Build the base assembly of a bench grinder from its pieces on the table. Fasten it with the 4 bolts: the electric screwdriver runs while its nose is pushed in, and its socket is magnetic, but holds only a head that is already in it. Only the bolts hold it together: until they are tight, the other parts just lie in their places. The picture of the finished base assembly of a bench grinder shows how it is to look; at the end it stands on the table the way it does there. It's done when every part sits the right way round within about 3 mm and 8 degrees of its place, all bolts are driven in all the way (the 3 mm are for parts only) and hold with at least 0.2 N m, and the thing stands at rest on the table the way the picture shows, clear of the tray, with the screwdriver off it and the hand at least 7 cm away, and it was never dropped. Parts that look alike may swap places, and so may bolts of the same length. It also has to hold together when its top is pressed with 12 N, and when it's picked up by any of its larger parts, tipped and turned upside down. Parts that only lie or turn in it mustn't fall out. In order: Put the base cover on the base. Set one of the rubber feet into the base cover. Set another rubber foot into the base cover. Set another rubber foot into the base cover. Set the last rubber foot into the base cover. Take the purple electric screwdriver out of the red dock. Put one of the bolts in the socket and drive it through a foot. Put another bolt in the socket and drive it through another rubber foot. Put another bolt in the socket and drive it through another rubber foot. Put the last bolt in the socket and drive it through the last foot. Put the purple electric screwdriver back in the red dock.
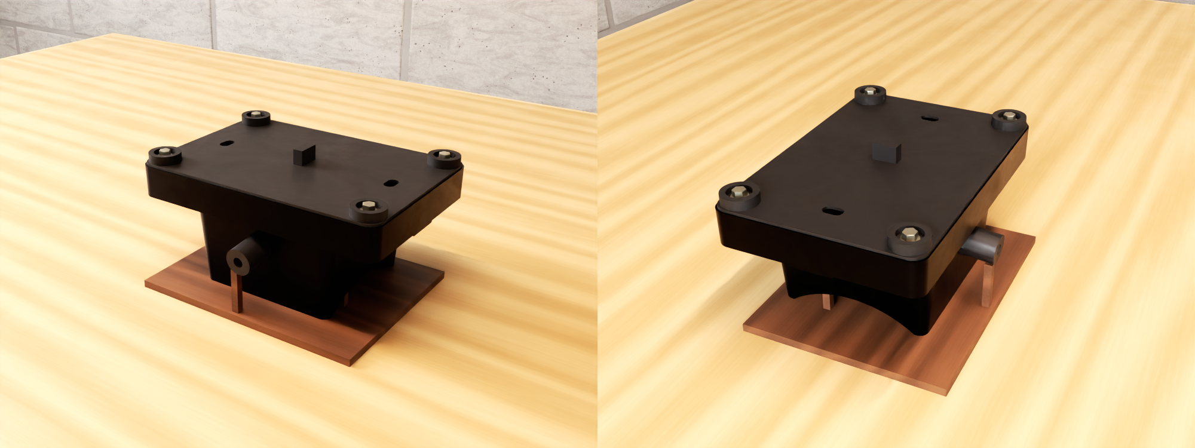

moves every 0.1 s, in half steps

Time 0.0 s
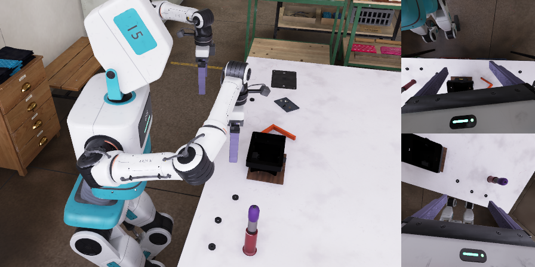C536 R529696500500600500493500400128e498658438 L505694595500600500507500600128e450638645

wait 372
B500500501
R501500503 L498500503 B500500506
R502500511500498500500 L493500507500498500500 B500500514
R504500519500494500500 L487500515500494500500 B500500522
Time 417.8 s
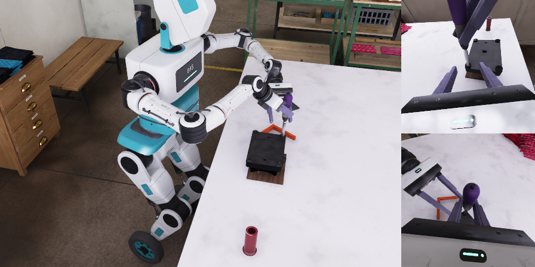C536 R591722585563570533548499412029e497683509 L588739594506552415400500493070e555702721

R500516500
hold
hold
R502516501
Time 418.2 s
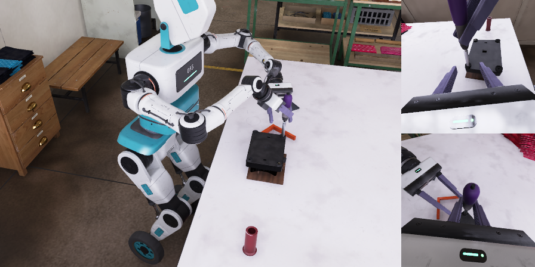C536 R591722585563570534548499412029e497683509 L588739594506552415400500493070e555702721

hold
hold
hold
hold
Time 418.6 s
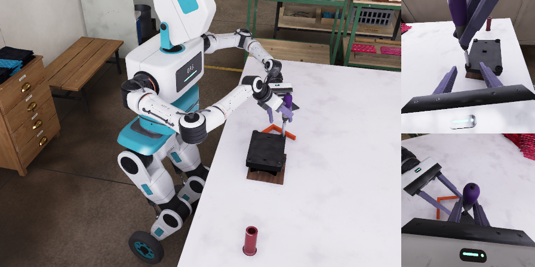C536 R591722585563570533548499412029e497683509 L588739594506552415400500493070e555702721

hold
hold
R502514501
hold
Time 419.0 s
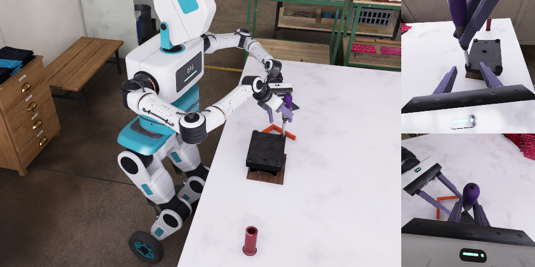C536 R591722585563570533548499412029e497683509 L588739594506552415400500493070e555702721

R502514501
hold
R500514500
hold
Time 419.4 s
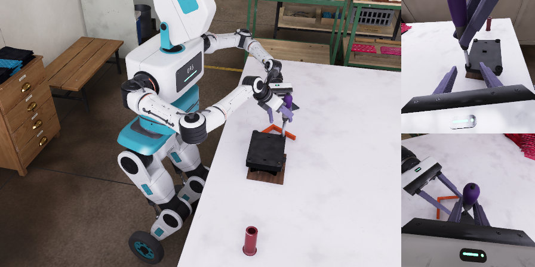C536 R591722585563570534548499412029e497683509 L588739594506552415400500493070e555702721

hold
hold
hold
Re502520501
Le500496500
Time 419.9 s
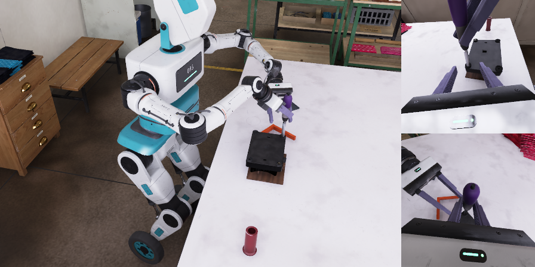C536 R591722585563570533548499412029e497685509 L588739595506552415400500493070e555702721

hold
hold
hold
hold
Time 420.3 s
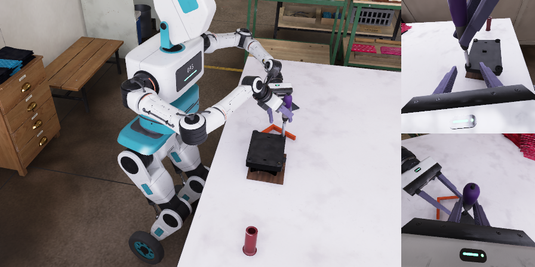C536 R591722585563570533548499412029e497684509 L588739594506552415400500493070e555701721

hold
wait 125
R502500501 L503504507502504497500
R502482501 L505508521505512493500
R502470501 L511514541511524488500
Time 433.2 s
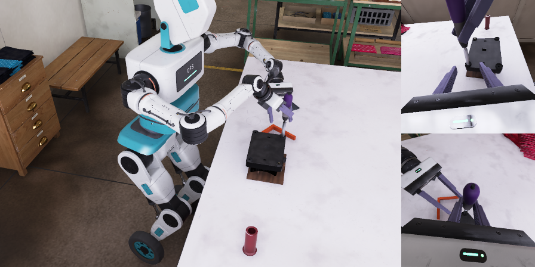C536 R591721585563570533548500412029e497684509 L588740597504553415400502497070e555701722

R500452500 L514520561518536481485
R497462501 L516522576521544476500
L518524583523548474475
L523526586525550474500
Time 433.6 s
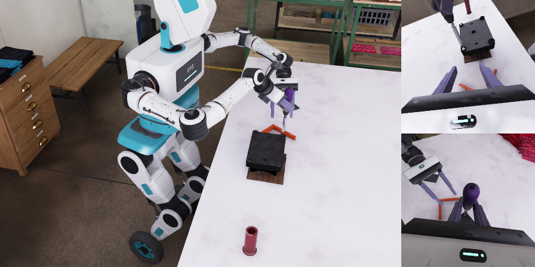C536 R591715585563570534548500412029e497680509 L592745612489566426406517529070e554700723

L524524589526550472465
L525524590526550472500
L525524590526550472460
L527524591526550472479
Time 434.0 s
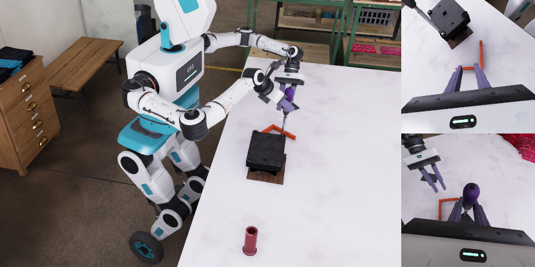C536 R591715585563570534548500412029e497680509 L597750632479581446428525565028e557699720

L529522592526550472487
R500498500 L530522594526550472500
L530522594526550472495
L533522593526550472500
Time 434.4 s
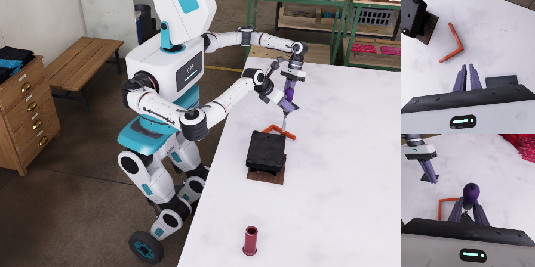C536 R591715585563570534548500412029e497680509 L603754652481593470463522590010e558697720

L533522593526550472500
L533522590525550471500
L534524589525550471500
L533530586525548474500
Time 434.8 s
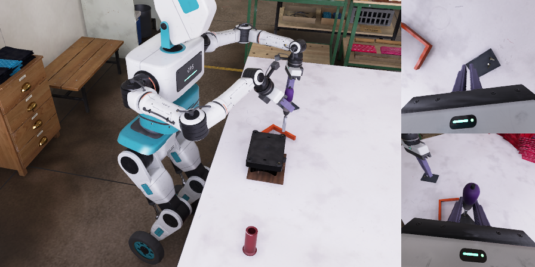C536 R591715585563570534548500412029e497680509 L610759672495600492504508600010e555695723

L532538580523544474500
L526542564518534478500
L518544541512522486500
L508534520507512493500
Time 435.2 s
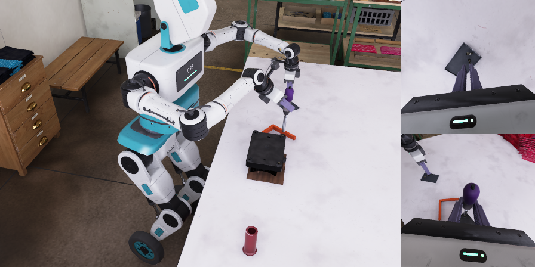C536 R591715585563570534548500412029e497680509 L616768686509599505530492595010e550694728

L503520507
hold
hold
hold
L500500500
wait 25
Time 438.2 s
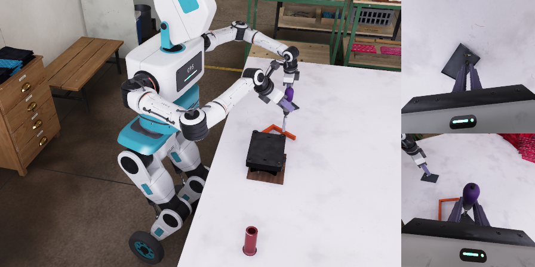C536 R591715585563570534548500412029e497680509 L616771687511599507531490595010e550694728

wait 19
L500504500
L500510500
L500516500
L502516501500498500490
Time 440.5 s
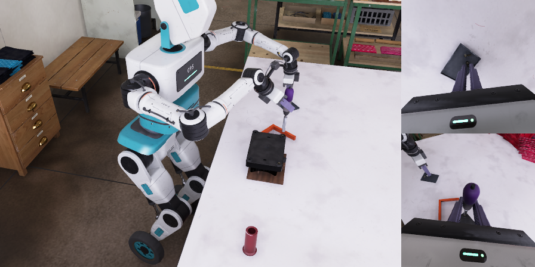C536 R591715585563570534548500412029e497680509 L616773687511599507531490595010e550695728

L502510501
L500504500
hold
hold
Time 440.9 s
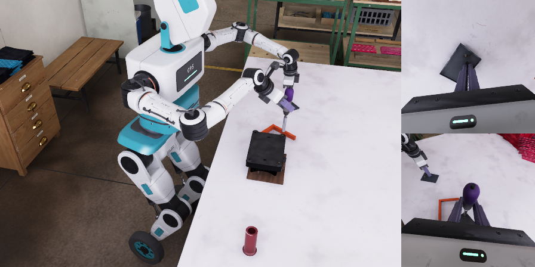C536 R591715585563570534548500412029e497680509 L617774687511599507530490595004e551695727

hold
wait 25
R495496497 L500488500
R488492489 L498470499
R472482474500502500500 L494454491498498503500
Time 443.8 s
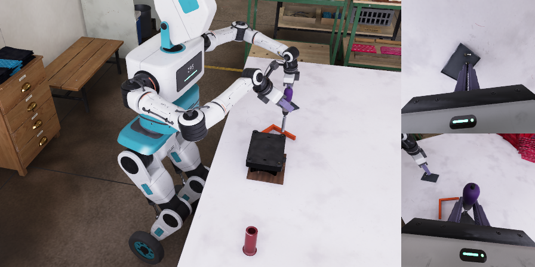C536 R589714584563570534547500412029e496680508 L616770687511599507530491595004e550694728

R455472459 L489444480495494507500
R441466448502502501500 L478446454494486515500
R436464441502502501500 L466456426491480523500
R438464443500502500500 L461466412488476528500
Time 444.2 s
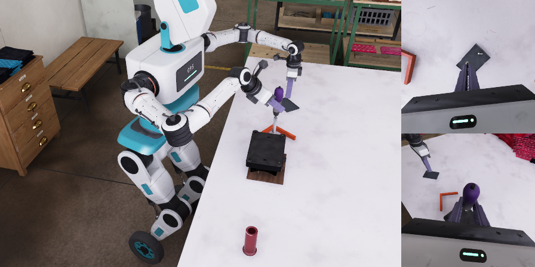C536 R577706572564570533545500411029e485678499 L611759675497600501519500598004e554695724

R442468450499502502500 L457474407486474531500
R456474462499502502500 L456480405487472533500
R469480471 L458482403487472533500
R482488483 L456486402486472531500
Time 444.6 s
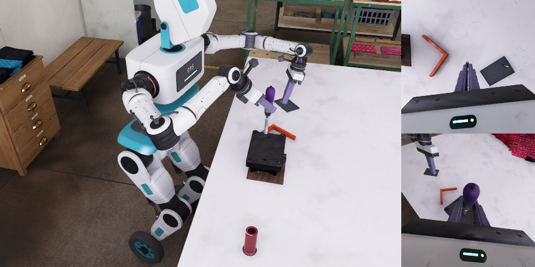C536 R568701564564570532544500410029e474677494 L601755654474596488497511599004e563700713

R492494494502502501500 L456486402486472531500
L458486403485470533500
R500498500500500500500 L459484401485470533500
L460484400486472531500
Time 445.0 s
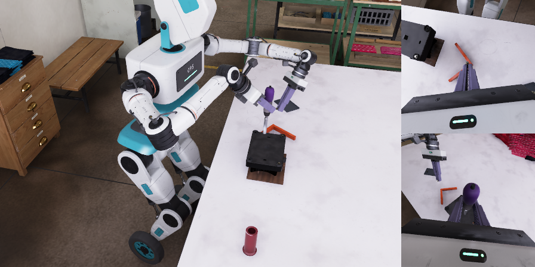C536 R568701564564571531544500410029e473676493 L592751632457585471471518594004e567705703

L461482398486472531500
L460482400485470533500
L461482401483470532500
L463482402484470530500
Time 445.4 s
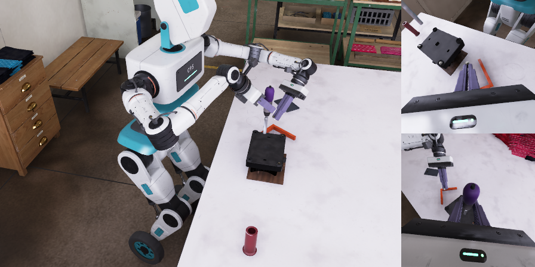C536 R568701564564571531544500410029e473676493 L584747610446569451447518583004e568710696

L462480404486472531500
L463480402486472531500
L465480403486472531500
L464478405485472529500
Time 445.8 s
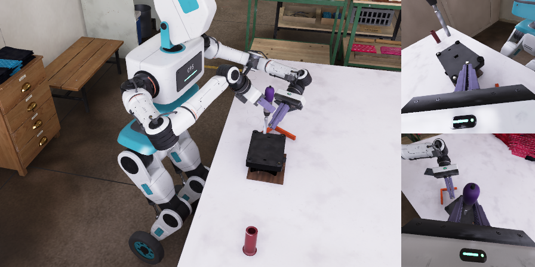C536 R568701564564571531544501410029e473676493 L576743588444550434428510568004e567718691

L465478406486474527500
L466476411489478524500
L467476417491480520500
L470480431493486514500
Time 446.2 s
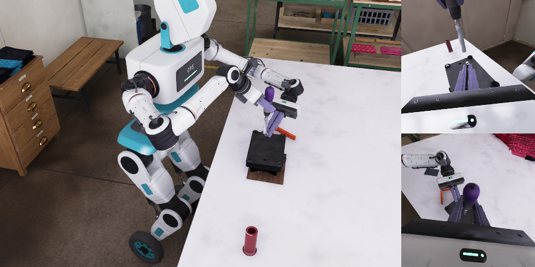C536 R568701564564571531544501410029e473676493 L568738569448535422417501555004e565724686

L476484447494492508500
L484488467498496503500
L491494484499498502500
hold
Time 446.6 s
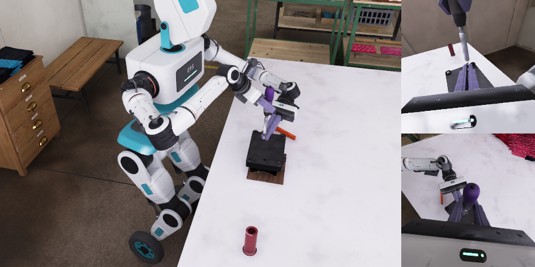C536 R568701564564571531544500410029e473676493 L565736563450532420415500553004e564726682

L500500500
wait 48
R500500500
R502500501
R502502501
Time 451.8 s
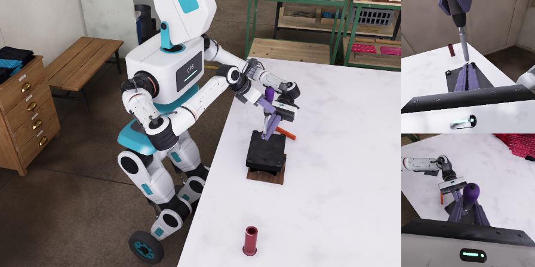C536 R568701564564570532544501410029e473677493 L565736563450532420415500553004e564726682

R502506501
R500506500
R498506499
R499504497500508500500
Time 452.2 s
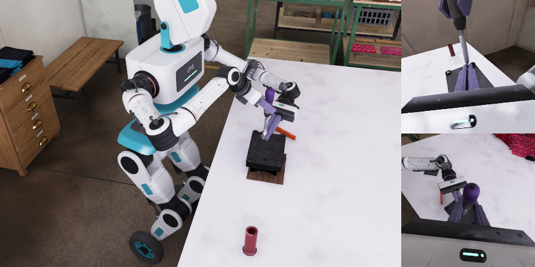C536 R568702564564570531544500410029e473677493 L565736563450532420415500553004e564726682

R499504497500522500500
R501502498500532500500
R501502496499536502500
R501500496499536502500
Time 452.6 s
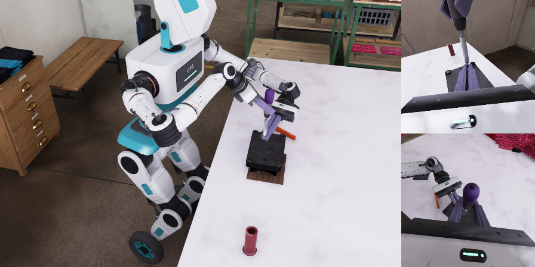C536 R568703563569571517524500403029e476674495 L565736563450532420415500553004e564726682

R501502496500534500500
R499502497500534500500
R501502496500536500500 L500496500
R499502497500536500500
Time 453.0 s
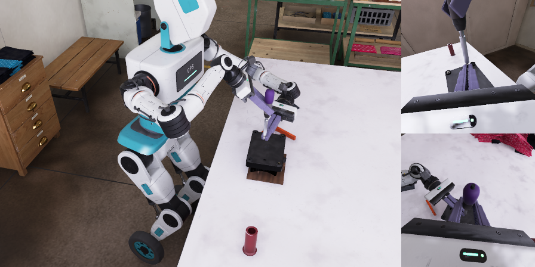C536 R569703562571571498497500400029e483669500 L565736563450533420415500553004e564726682

R498502496500534500500
R498502496500534500500
R499502494499536502500
R499502497499536502500
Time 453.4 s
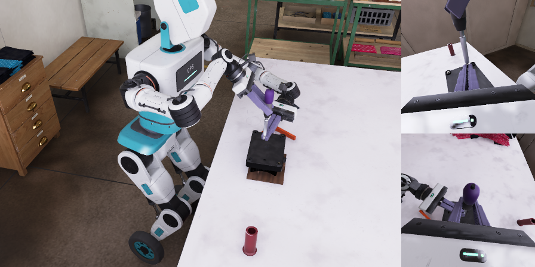C536 R568703561568571479470500405029e492664508 L565736563450533420415500553004e564726682

R499502497500534500500
R498498496500534500500
R498498496500536500500
R497498498500526500500
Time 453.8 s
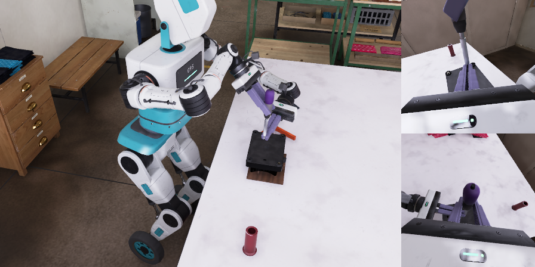C536 R568703561559571462446500416029e499661517 L565736563450532420415500553004e564726682

R498498499500512500500
R498498499
hold
hold
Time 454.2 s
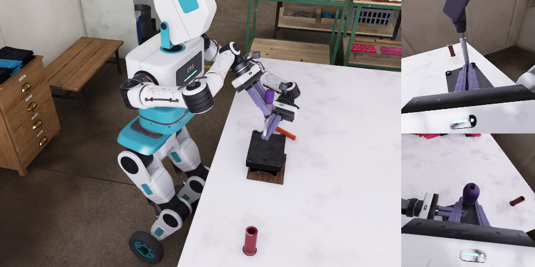C536 R568703560557571459441500419029e501661519 L565736563450532420415500553004e564726682

Re510522500
hold
hold
hold
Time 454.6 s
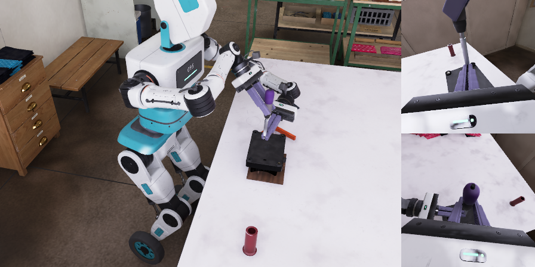C536 R568703560557571459441500419029e502664519 L565736563450532420415500553004e564725682

hold
hold
hold
L500500500
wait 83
L500502500500500500540
L500502500500500500540
L500502500501500498540
L500500500501500498540
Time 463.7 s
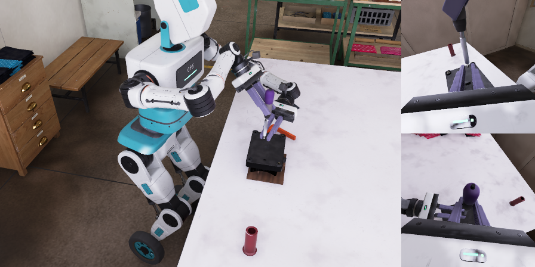C536 R568703560557571459441500419029e502664519 L565736563450532420415500553029e564726682

L500498500500500500540
L500498500500500500526
hold
hold
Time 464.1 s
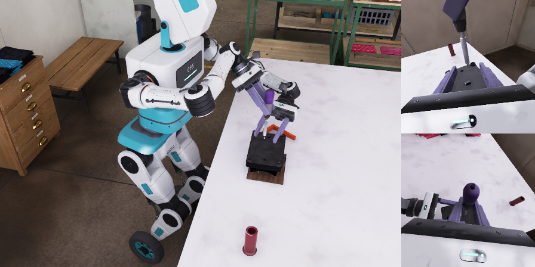C536 R568703560557571459441500419029e502664519 L565736563450532420415500553070e564725682

R498500499 L502500504
R493502495500498500500e490492493 L508500513
R482508483500496500500e474482477 L513500523
R466512465498492499500e448474455 L518500530
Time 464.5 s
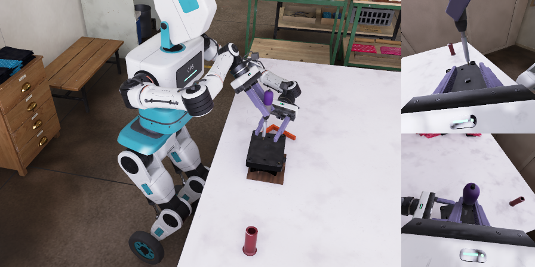C536 R566704559558571459443500418029e499662516 L567736565450532420415500553070e564725684

R450520449500488500500e429482437 L520500531e501492523
R442526443502486501500 L515502527
R449532450500488500500 L509498518
R465542469499492502500 L504500508
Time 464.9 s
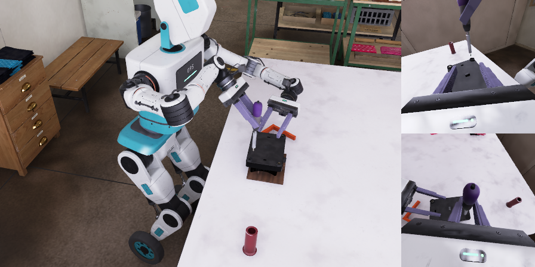C536 R555710547562570466451501413029e483663502 L570736571450532420415500553070e564724688

R483538486
R495524494
R500508500500500500500
hold
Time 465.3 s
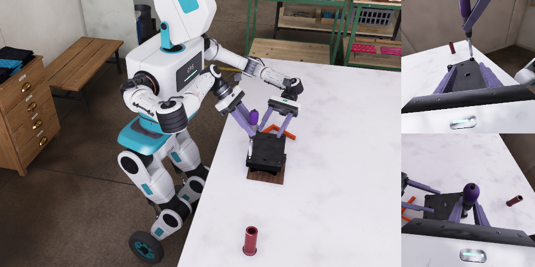C536 R553716545562571466452500412029e481666499 L571736571450532420415500553070e564724688

hold
hold
hold
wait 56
R500500500
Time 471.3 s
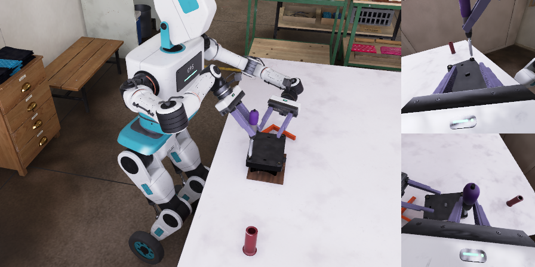C536 R553716546562571466452500412029e481666499 L571736571450532420415500553070e564724688

R500504500
R500506500
R498504499
R500502500
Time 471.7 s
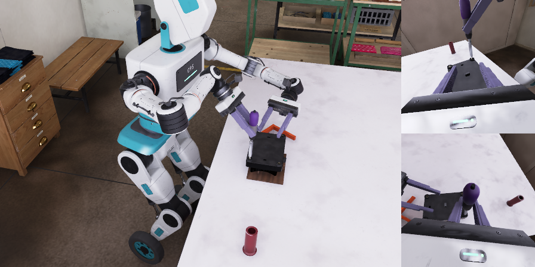C536 R553717545562571466452500412029e481667499 L571736571450532420415500553070e564724688

R500504500
R500504500
R500506500
R500504500
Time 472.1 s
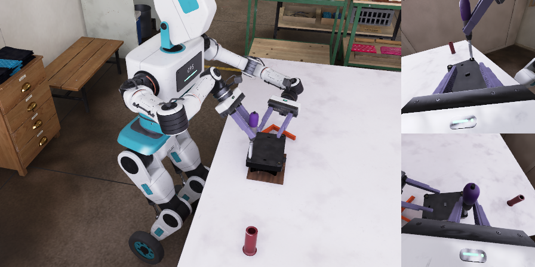C536 R553718545562571466452500412029e482667499 L571736571450532420415500553070e564724688

R499504502
R499504502
R500504500
R500502500
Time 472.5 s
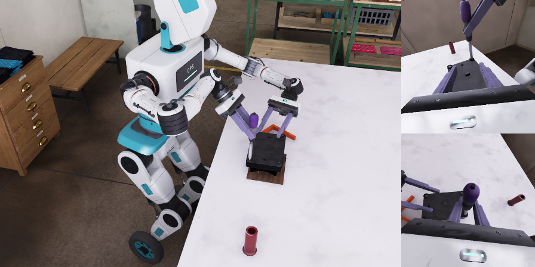C536 R553720546562571466452500412029e482668499 L571736571450532420415500553070e564724688

hold
hold
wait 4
Re502516497
hold
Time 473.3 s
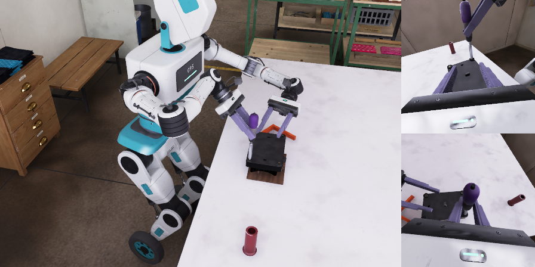C536 R553720546562571466452500412029e482669499 L571736571450532420415500553070e564724688

hold
R500504500
R500508500
R500514500
